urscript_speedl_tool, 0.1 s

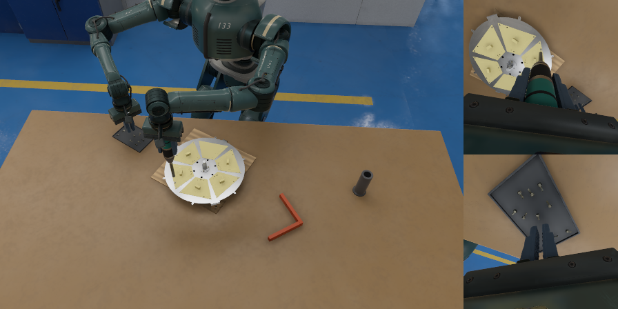R -405 1135 997, 0 100 -1, -80 -1 -59, 8. L -203 943 738, 0 100 0, -99 0 16, 36. Base. Camera 1173, 0 80 61, 100 0 0

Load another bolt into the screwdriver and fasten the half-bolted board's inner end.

speedl(in_tool([0.000, 0.000, 0.000, 0.00, 0.00, 0.00]), a=5) # right
rq_move(234) # right
speedl(in_tool([0.000, 0.000, 0.000, 0.00, 0.00, 0.00]), a=5) # left
rq_move(203) # left
set_base([0.000, 0.000, 0.00])
